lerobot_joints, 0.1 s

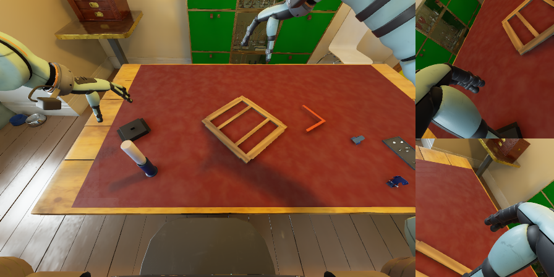R joints 94 60 -49 86 117 -88 45, 600 -139 355, -5 14 -99, 85 53 3, 81, tips 13 -10 103, 18 89 104, 3 89 105. L joints 96 101 -79 124 113 -56 27, 466 273 254, 0 0 -100, -82 57 0, 81, tips 13 10 103, 18 -89 104, 3 -90 105. Torso joints 199. Base. Head 0 46. Camera 167 1 546, 55 0 -83, 0 -100 0
{"right_j1.pos": 93.8, "right_j2.pos": 59.7, "right_j3.pos": -49.5, "right_j4.pos": 85.6, "right_j5.pos": 116.8, "right_j6.pos": -88.5, "right_j7.pos": 44.9, "right_grip.pos": 100, "right_thumb_x.pos": 12.6, "right_thumb_y.pos": -10.3, "right_thumb_z.pos": 103.3, "right_index_x.pos": 17.8, "right_index_y.pos": 89.0, "right_index_z.pos": 104.3, "right_middle_x.pos": 3.4, "right_middle_y.pos": 89.5, "right_middle_z.pos": 105.3, "left_j1.pos": 95.6, "left_j2.pos": 101.3, "left_j3.pos": -78.7, "left_j4.pos": 124.3, "left_j5.pos": 113.5, "left_j6.pos": -55.5, "left_j7.pos": 26.5, "left_grip.pos": 100, "left_thumb_x.pos": 12.7, "left_thumb_y.pos": 10.3, "left_thumb_z.pos": 103.3, "left_index_x.pos": 17.8, "left_index_y.pos": -89.0, "left_index_z.pos": 104.3, "left_middle_x.pos": 3.4, "left_middle_y.pos": -89.5, "left_middle_z.pos": 105.3, "t1.pos": 199.0, "forward.pos": 0.0, "left.pos": 0.0, "turn_left.pos": 0.0, "pan.pos": -0.1, "tilt.pos": 46.0}

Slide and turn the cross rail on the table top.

{"right_j1.pos": 102.7, "right_j2.pos": 53.2, "right_j3.pos": -55.4, "right_j4.pos": 82.7, "right_j5.pos": 116.3, "right_j6.pos": -90.4, "right_j7.pos": 44.5, "right_grip.pos": 100, "right_thumb_x.pos": 12.6, "right_thumb_y.pos": -10.2, "right_thumb_z.pos": 103.3, "right_index_x.pos": 17.8, "right_index_y.pos": 89.0, "right_index_z.pos": 104.3, "right_middle_x.pos": 3.4, "right_middle_y.pos": 89.4, "right_middle_z.pos": 105.3, "left_j1.pos": 96.9, "left_j2.pos": 102.0, "left_j3.pos": -77.9, "left_j4.pos": 124.4, "left_j5.pos": 115.2, "left_j6.pos": -57.0, "left_j7.pos": 26.7, "left_grip.pos": 100, "left_thumb_x.pos": 12.7, "left_thumb_y.pos": 10.3, "left_thumb_z.pos": 103.3, "left_index_x.pos": 17.8, "left_index_y.pos": -89.0, "left_index_z.pos": 104.3, "left_middle_x.pos": 3.4, "left_middle_y.pos": -89.5, "left_middle_z.pos": 105.3, "t1.pos": 191.3, "forward.pos": -0.1, "left.pos": 0.0, "turn_left.pos": 0.0, "pan.pos": -0.3, "tilt.pos": 45.9}
